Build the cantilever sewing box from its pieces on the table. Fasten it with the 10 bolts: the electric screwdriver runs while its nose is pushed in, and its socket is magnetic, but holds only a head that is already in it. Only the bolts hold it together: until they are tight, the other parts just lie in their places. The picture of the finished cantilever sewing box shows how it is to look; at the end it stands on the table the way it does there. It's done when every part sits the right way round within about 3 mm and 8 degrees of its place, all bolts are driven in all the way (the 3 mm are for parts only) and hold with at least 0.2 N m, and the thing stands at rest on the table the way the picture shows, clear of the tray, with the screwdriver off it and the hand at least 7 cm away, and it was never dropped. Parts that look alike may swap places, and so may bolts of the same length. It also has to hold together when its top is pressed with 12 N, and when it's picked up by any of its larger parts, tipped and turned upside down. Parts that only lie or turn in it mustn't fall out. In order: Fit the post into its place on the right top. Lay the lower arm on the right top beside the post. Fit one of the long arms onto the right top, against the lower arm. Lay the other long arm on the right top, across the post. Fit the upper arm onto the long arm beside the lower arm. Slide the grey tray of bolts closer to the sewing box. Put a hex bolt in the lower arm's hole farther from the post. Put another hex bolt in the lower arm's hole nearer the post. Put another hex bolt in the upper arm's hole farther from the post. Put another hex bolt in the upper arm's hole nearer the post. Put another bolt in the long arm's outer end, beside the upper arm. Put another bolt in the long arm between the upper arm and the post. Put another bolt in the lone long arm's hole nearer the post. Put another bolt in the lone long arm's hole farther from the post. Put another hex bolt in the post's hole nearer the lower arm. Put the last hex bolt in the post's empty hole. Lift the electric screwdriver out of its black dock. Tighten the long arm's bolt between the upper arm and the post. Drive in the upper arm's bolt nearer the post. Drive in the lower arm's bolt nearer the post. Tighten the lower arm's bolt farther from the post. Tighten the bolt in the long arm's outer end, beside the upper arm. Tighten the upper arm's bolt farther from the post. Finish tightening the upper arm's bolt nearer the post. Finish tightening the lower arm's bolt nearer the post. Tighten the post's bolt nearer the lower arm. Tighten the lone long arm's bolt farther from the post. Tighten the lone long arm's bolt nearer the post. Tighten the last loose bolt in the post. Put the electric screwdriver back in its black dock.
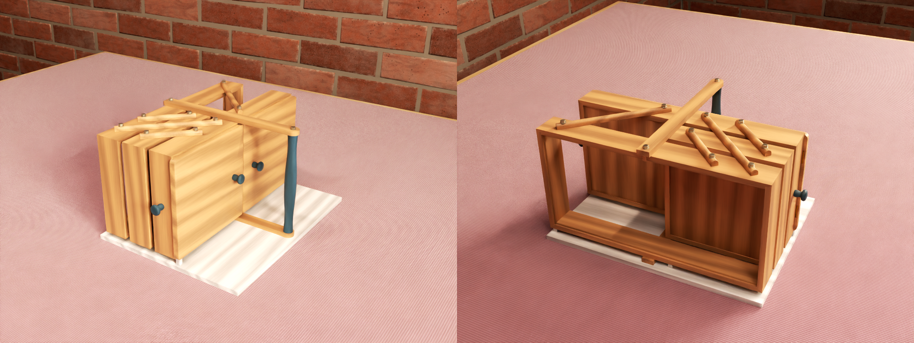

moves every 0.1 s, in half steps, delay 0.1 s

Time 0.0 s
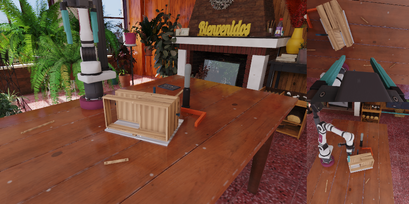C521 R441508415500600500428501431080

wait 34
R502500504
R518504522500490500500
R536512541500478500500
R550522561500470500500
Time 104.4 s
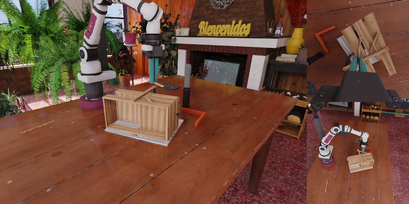C521 R500549430500600502413501450007

R508542429497526501500
R515542446498516499500
R514536467
R511520485
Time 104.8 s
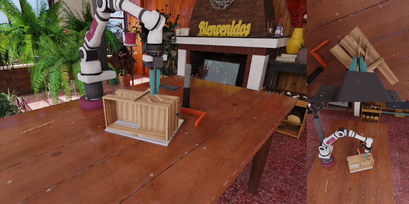C521 R502557417499600501406500465007

R505506496
R502502501498500499500
hold
R500500500
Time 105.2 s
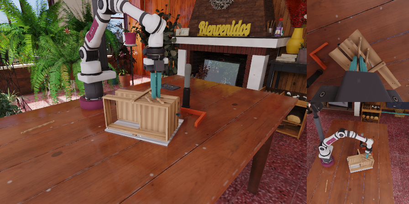C521 R503558416500600500406500465007

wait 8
R502502501
R502504501
R502508501
R500510500
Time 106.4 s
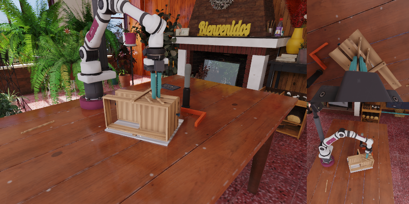C521 R503559416500600500406500465007

R500510500
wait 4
R500504500500500500515
R500504500500500500508
hold
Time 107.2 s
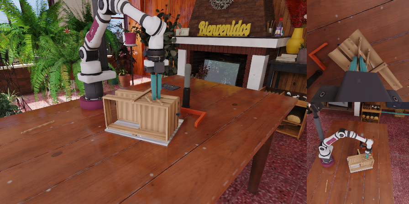C521 R503560416500600500406500465007

hold
hold
hold
R500502500500500500507
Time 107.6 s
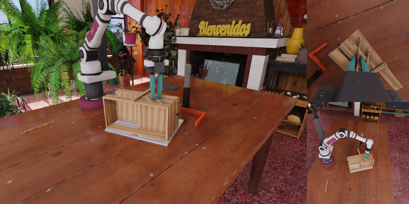C521 R503560416500600500406500465015

R500494500
R500480500
R500468500
R500466500
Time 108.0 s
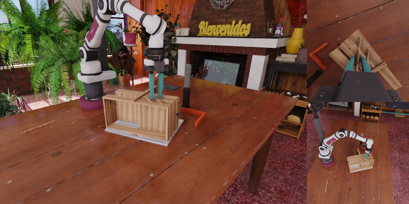C521 R503558416500600500406500465022

R500476500
hold
hold
hold
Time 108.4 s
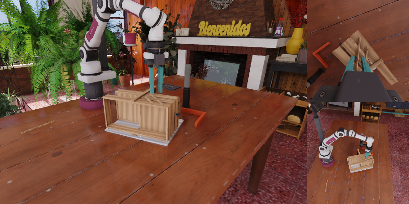C521 R503553416500600500406500465022

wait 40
R486492504
R462476511500504500500
R434470511502508501500
R414474502502512501500
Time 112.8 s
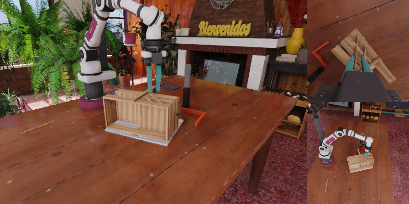C521 R500551417501600500406500466022

R401484492502514501512
R396496489503516502500
R396504489503518502500
R395510491503520502500
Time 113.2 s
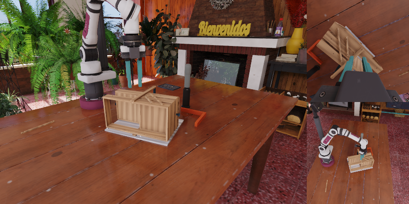C521 R481548416501600501403502475033

R394514493503520502500
R396518494502520504500
R396520496502522504500
R396522501503522502500
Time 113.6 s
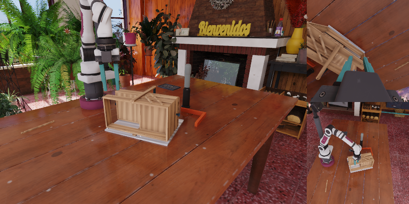C521 R459550414502600503401502489034

R397524503503522502500
R399530507502522504500
R399532512502522504500
R399534516503524502500
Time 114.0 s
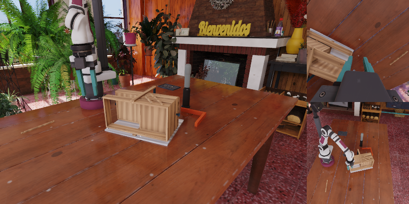C521 R438556414503600504400503505034

R400534522503524502500
R403538525502524504500
R404540528502524504500
R409542531503524502500
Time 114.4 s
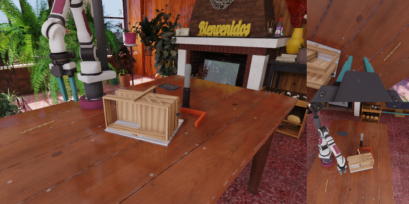C521 R418563418504600506402503521034

R410544534503526502500
R411546535502526504500
R412548537502526504500
R415550539503524502500
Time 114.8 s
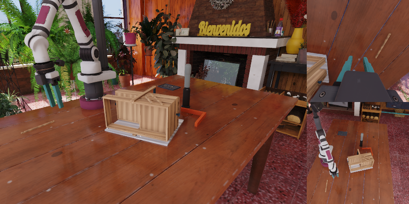C521 R399572425506600507408502539034

R417554536503524502500
R417558529505524503500
R420556515504520505500
R432548494502514504500
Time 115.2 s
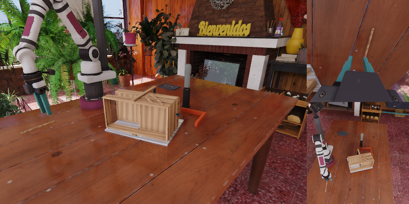C521 R382583432507599508416502554034

R454532483501508503500
R479516488
R493504496
hold
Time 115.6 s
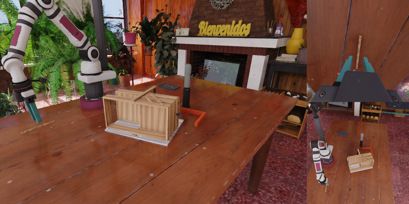C521 R373590430507599509420500560034

hold
hold
hold
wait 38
R500504500500500500482
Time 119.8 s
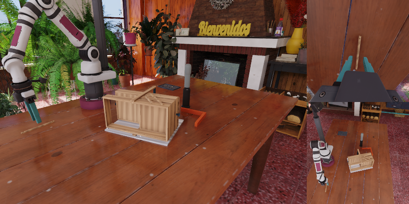C521 R372590430506599509420500560034

R502518501
R501530503500502500500
R501530503
R502524501
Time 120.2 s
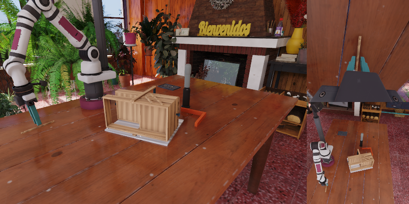C521 R373595431507599509421500561016

R502518501
R500514500
hold
R500504500500500500484
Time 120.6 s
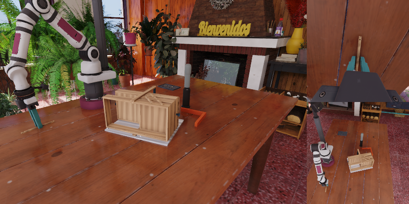C521 R373598431507599509420500561016

hold
hold
hold
hold
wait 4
